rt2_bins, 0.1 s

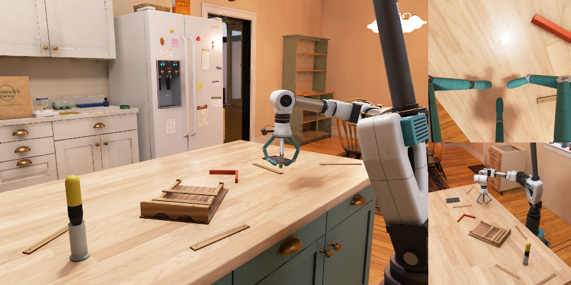R 552 -196 58, 0 0 -100, 57 -82 0, 35, tips 0 -24 167, 20 12 167, -21 12 168. Base. Camera -176 916 446, 69 -69 -20, -71 -70 -1

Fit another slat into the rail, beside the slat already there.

0 127 110 128 128 127 130 203 128 128 128 128 128 128 128 128 128 128 128 128
